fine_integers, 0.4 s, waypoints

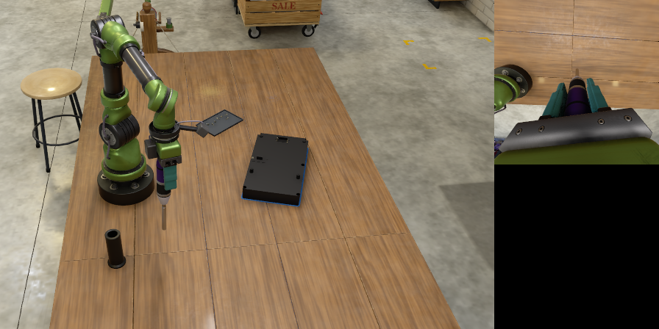R 130 -308 1032, -1 -1 -100, 24 -97 1, 39. Camera 143 -1389 1902, 13 78 -61, 99 -14 3
12989,-30762,103246,31054,3838,-135,3891

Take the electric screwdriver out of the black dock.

1898,-31736,103348,31025,-3785,852,2964
